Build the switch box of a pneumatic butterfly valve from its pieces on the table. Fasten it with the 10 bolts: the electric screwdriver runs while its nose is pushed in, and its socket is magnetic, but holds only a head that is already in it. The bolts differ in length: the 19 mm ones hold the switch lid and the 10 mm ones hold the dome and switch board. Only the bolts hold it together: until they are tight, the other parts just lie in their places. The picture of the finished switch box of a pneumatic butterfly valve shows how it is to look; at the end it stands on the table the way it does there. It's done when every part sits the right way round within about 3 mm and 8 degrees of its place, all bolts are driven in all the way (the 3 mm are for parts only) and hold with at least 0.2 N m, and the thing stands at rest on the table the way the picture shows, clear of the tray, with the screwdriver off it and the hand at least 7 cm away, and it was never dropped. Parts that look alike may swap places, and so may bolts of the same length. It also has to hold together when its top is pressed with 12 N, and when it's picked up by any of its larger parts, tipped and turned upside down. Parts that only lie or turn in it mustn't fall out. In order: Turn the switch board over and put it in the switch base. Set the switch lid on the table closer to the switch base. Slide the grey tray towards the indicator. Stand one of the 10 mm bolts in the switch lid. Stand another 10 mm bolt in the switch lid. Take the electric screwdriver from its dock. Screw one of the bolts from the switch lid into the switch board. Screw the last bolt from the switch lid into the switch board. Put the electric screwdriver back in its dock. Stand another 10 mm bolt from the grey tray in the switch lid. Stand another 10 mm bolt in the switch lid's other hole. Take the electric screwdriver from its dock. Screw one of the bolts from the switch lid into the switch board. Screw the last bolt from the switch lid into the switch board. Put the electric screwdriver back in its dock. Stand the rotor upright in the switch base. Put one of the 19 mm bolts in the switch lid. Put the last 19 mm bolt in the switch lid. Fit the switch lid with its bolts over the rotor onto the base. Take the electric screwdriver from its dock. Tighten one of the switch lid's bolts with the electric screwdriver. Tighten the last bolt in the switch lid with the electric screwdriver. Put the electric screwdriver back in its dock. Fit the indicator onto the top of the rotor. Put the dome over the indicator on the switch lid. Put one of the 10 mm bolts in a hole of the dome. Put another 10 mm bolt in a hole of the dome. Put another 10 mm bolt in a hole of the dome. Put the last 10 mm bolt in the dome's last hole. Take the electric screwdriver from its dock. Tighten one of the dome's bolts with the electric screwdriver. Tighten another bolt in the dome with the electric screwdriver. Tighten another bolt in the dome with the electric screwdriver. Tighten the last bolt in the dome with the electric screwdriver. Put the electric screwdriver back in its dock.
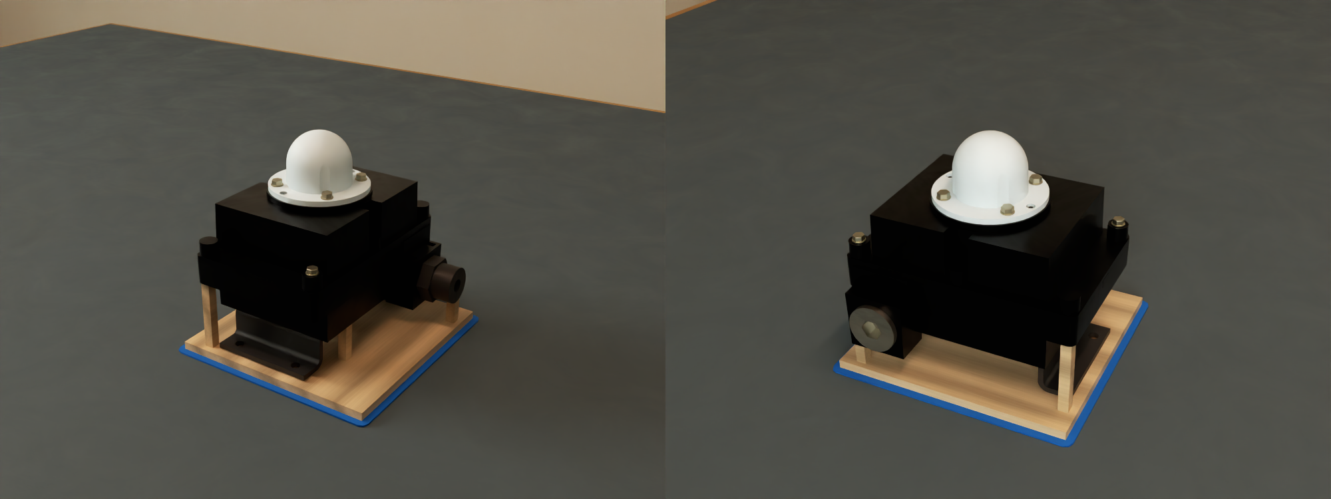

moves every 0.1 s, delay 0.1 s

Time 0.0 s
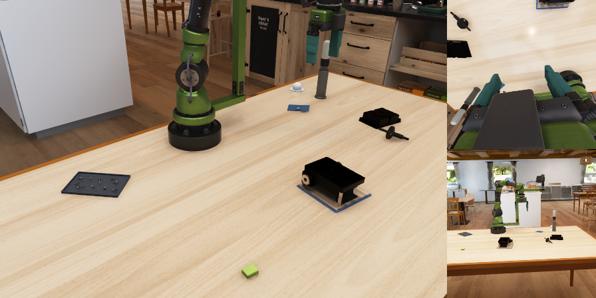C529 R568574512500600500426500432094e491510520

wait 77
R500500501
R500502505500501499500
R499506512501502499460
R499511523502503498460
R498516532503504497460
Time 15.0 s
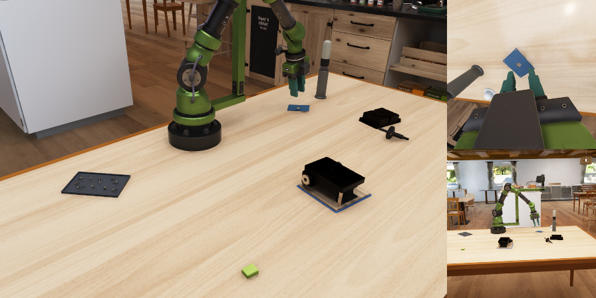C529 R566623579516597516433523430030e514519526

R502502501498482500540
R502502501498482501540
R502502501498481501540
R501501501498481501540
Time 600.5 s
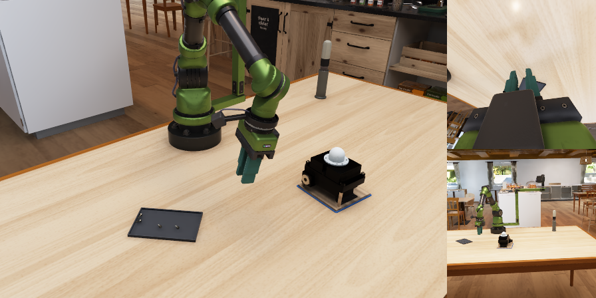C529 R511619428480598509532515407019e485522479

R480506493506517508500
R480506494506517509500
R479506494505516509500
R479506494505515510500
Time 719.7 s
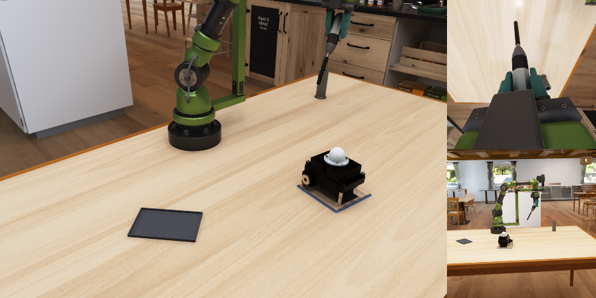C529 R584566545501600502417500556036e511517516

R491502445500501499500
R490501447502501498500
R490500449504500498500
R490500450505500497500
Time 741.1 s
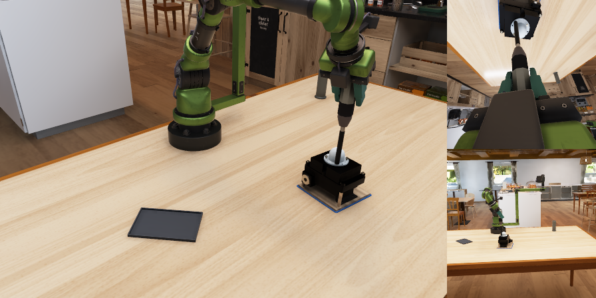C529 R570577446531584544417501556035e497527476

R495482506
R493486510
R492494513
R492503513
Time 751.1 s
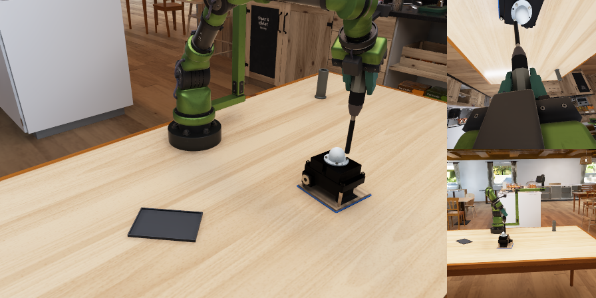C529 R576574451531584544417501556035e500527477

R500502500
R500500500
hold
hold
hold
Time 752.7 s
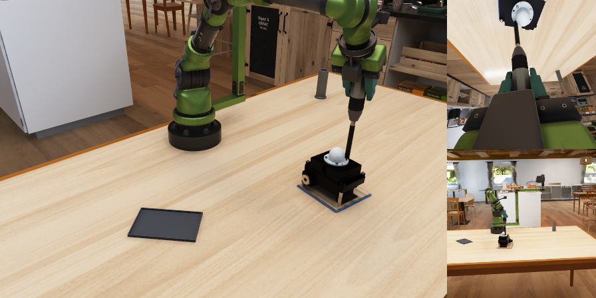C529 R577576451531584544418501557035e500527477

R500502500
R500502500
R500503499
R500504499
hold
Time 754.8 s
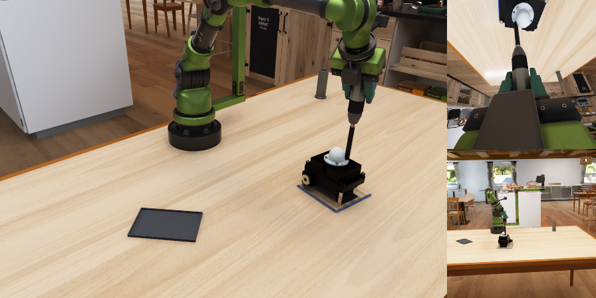C529 R577578451531584543418501557035e500527477

hold
hold
hold
hold
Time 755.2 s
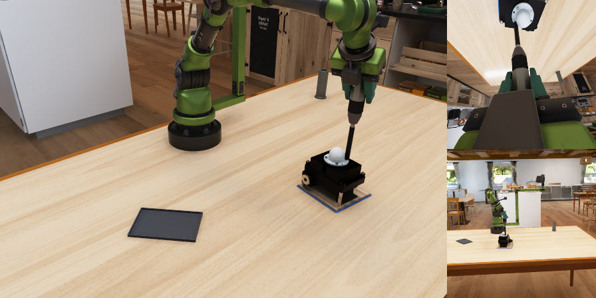C529 R577578451531584543418501557035e500527477

hold
hold
hold
hold
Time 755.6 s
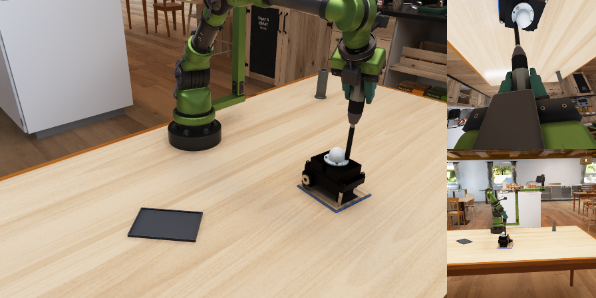C529 R577578451531584543418501557035e500527477

R500504500
hold
R500504500
hold
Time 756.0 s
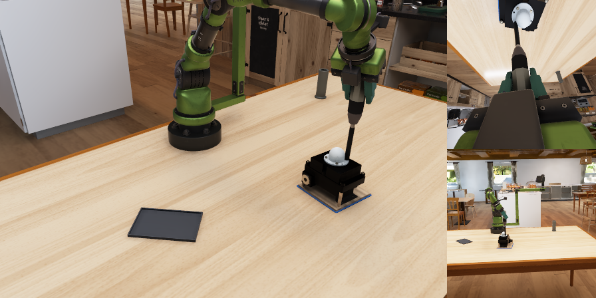C529 R577578451531584543418501557035e500527477

hold
R500504500
hold
hold
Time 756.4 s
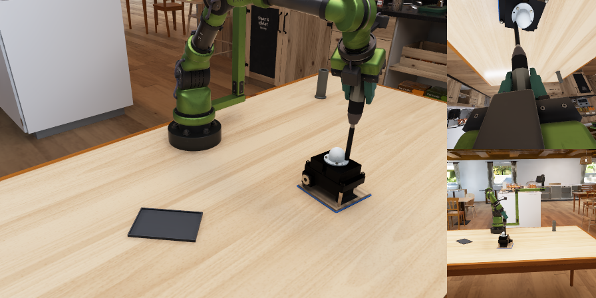C529 R577578451531584543418501557035e500527477

hold
hold
R501504500
hold
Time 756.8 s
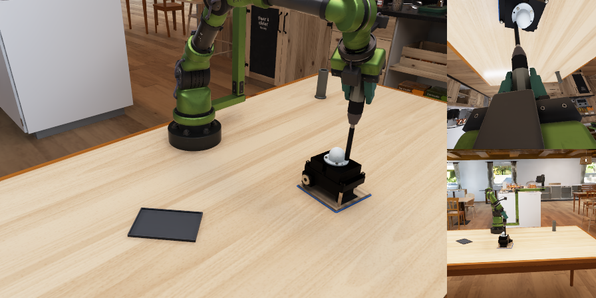C529 R577578451531584544417501556035e500528477

R500504500
hold
hold
hold
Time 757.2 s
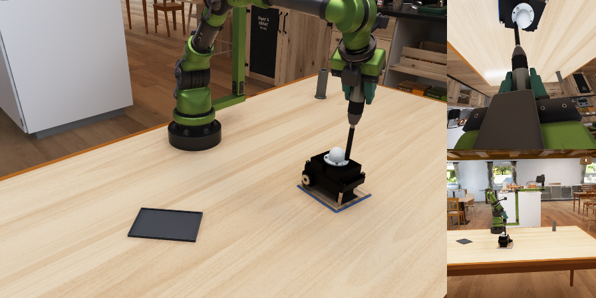C529 R577579451531585543418501557035e500527477

hold
hold
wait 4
R500502500
R500500500
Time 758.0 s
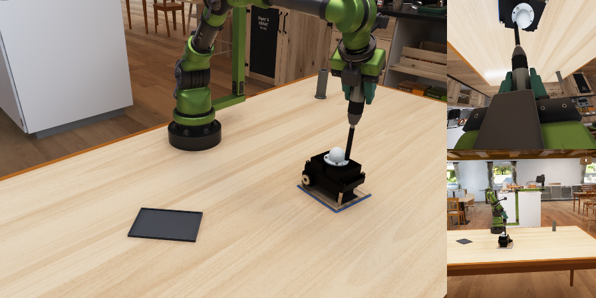C529 R577579451531584543418501557035e500527477

R500500500
hold
R500501500
hold
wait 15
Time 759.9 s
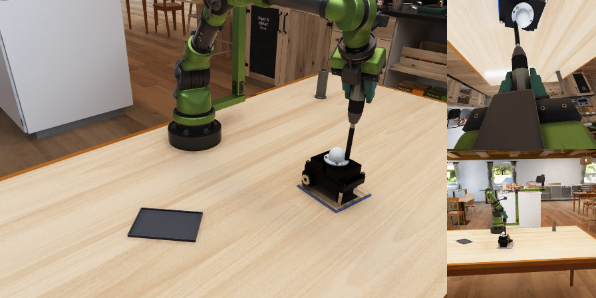C529 R577578451531584544418501556035e500527477

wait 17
R500500500
R501499500
R501494501
R501489503
R501483510
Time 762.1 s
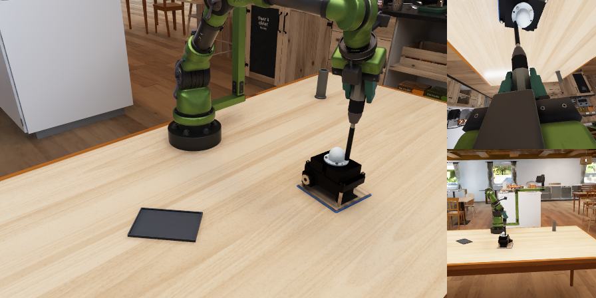C529 R577578451531585543417501556035e500528477

R501484518500498500500
R503486531500497500500
R505489541500497500500
R506492548500497500500
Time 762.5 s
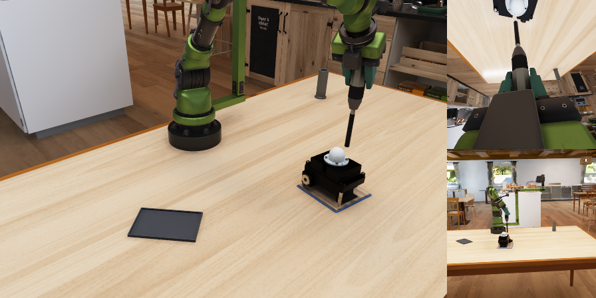C529 R577571459530584544416501555035e499524482

R506494551500496500500
R506494552500496500500
R505494553500496501500
R505495552500496501500
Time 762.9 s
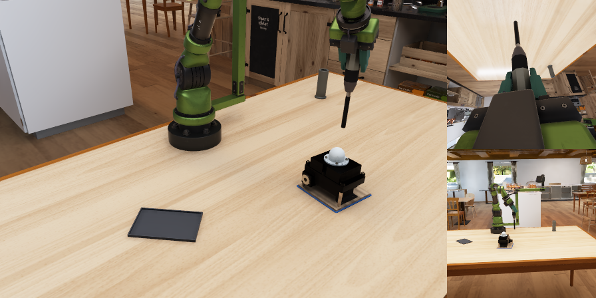C529 R580568480528584546414502550035e496517493

R506496552500496500500
R507496553500496500500
R507496553500496500500
R506497553500496500500
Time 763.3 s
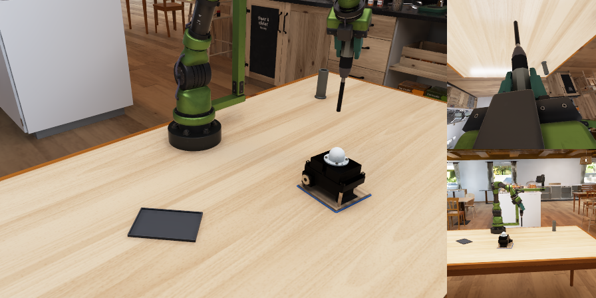C529 R582567503525585547411501545035e495514502

R506497553500496500500
R507497553500496500500
R507497553500496500500
R508497553500496500500e509502503
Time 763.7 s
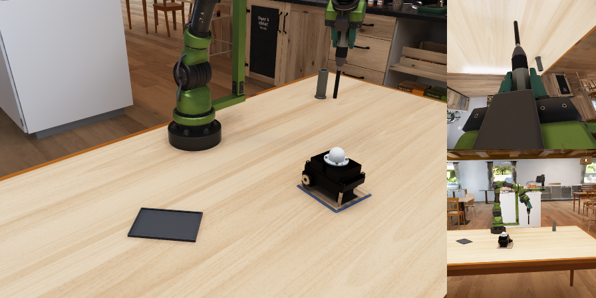C529 R585566527522585548408501540035e495513508

R509497553500496500500
R509498552500496500500
R508499552500496499500
R508499551501496499500
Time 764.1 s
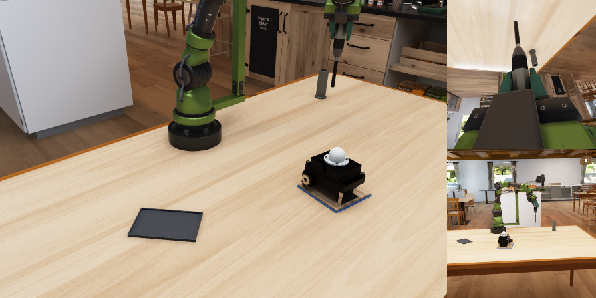C529 R588565550518585549406501534035e501514510

R507498551501496500500
R506498551500497500500
R506499551500497500500
R506500551501496499500
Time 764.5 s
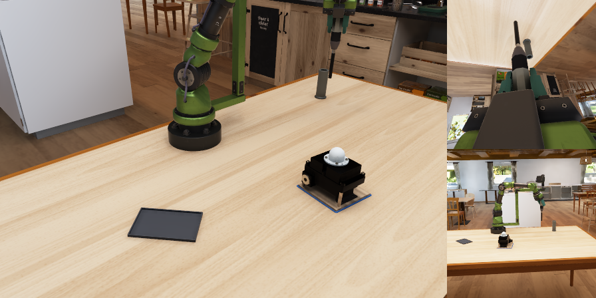C529 R591565572516585550404501528035e510517514

R506500552501496499500
R507501552501496500500
R508502551501496500500
R508504549501496499500
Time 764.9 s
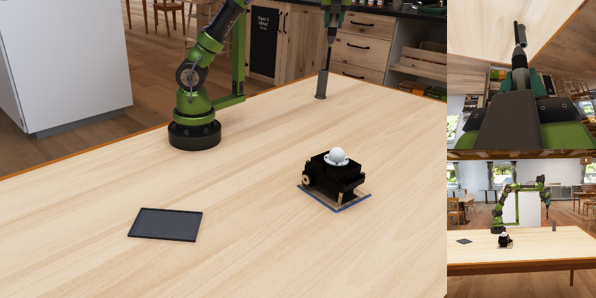C529 R593566595513585552403501523035e521523523

R507505547500497499500e523525531
R506508539500497500500
R505512530e518523517
R504519518501499499500e515518503
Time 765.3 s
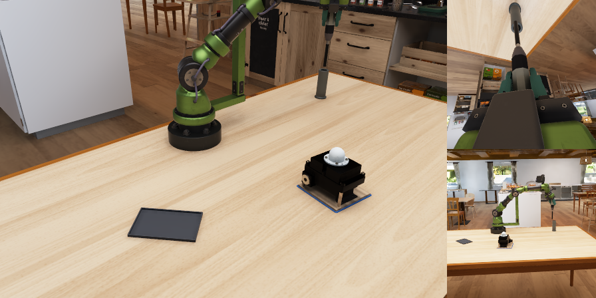C529 R596568615510585552402501517035e530533536

R503525508
R501531503
R500535501e507506490
R500536501
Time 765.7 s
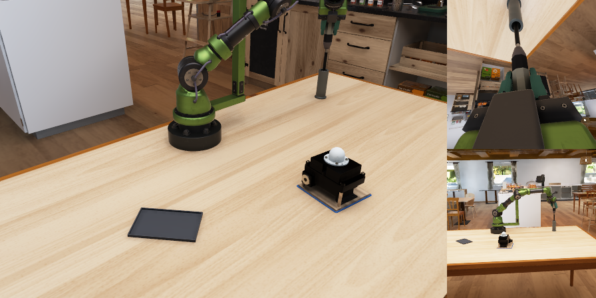C529 R597579620510584553401501516035e535538536

R501534500
R500528500
R501521499
R500513499
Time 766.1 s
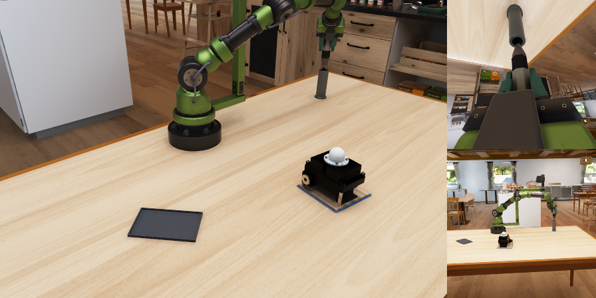C529 R597594621510584553401501516035e538542533

R500507499
R500502500
hold
hold
